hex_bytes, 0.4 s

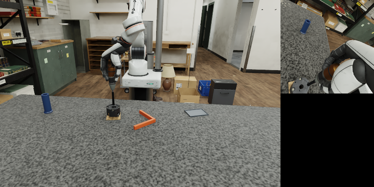R -146 271 916, 1 100 0, -80 1 59, 28, tips 22 44 175, 33 94 178, 8 94 177, -14 61 79, -31 59 72. Base. Camera 487, 0 36 93, 100 -1 0

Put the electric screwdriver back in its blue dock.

85D8806FB800800800E73800800800800800800800800800800800800800800800800800800
